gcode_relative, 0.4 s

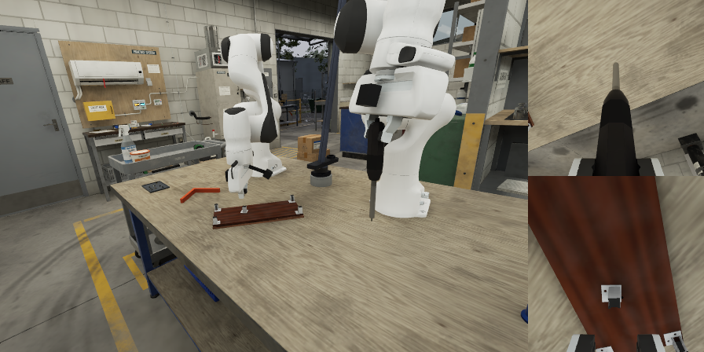R 445 -8 853, 0 0 -100, 78 63 0, 30. L 448 454 1086, 21 -12 -97, 50 87 1, 28. Camera 923 667 1168, -62 -72 -30, -74 67 -7

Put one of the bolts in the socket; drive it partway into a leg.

T1 G91 G1 X-0.2 Y0.1 Z-3.3
T2 G91 G1 X0.0 Y0.0 Z0.0 A0.0 B0.0 C0.0 S0.0
